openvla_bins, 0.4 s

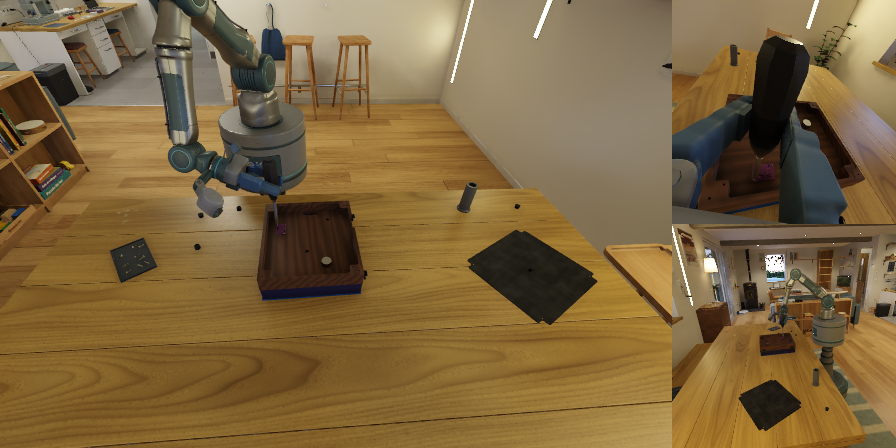R -165 -95 843, 93 35 7, -19 67 -72, 31. Base. Camera 1467, 2 -75 -67

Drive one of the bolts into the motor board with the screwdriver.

128 130 129 128 128 128 0 128 128 128
